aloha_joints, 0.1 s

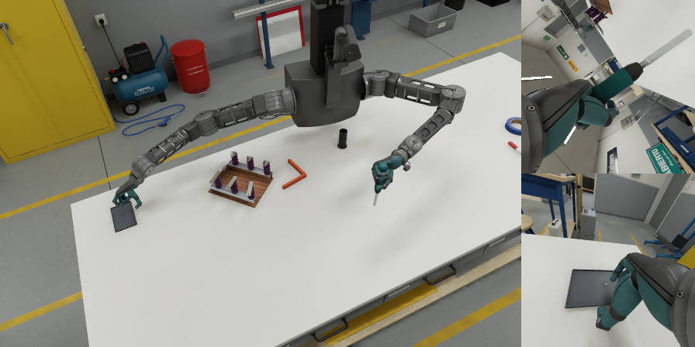R joints -43 74 55 53 52 -56 66, 261 -976 37, 33 -7 -94, -23 -97 -1, 35, tips 16 11 115, 16 78 112, 6 43 75, -10 41 66. L joints 95 48 -95 107 25 -1 -23, 629 13 256, 93 -36 -4, 37 93 3, 0, tips 35 -63 103, 19 -36 69, 5 -35 69, -9 -33 62. Torso joints 165. Base. Camera 1487 -533 1340, -69 9 -71, 21 97 -8
[1.659, 0.830, -1.664, 1.870, 0.444, -0.019, -0.398, 0.00, 0.035, -0.063, 0.103, 0.019, -0.036, 0.069, 0.005, -0.035, 0.069, -0.009, -0.033, 0.062, -0.751, 1.283, 0.968, 0.923, 0.902, -0.982, 1.153, 0.37, 0.016, 0.011, 0.115, 0.016, 0.078, 0.112, 0.006, 0.043, 0.075, -0.010, 0.041, 0.066, 0.165, 0.000, 0.000, 0.000]

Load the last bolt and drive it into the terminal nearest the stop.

[1.651, 0.829, -1.664, 1.868, 0.443, -0.018, -0.399, 0.00, 0.035, -0.065, 0.102, 0.020, -0.044, 0.057, 0.005, -0.046, 0.060, -0.009, -0.041, 0.054, -0.700, 1.336, 0.868, 0.769, 1.012, -0.876, 0.982, 0.22, 0.017, 0.023, 0.106, 0.017, 0.069, 0.107, 0.006, 0.043, 0.074, -0.010, 0.041, 0.065, 0.170, 0.000, 0.000, 0.000]
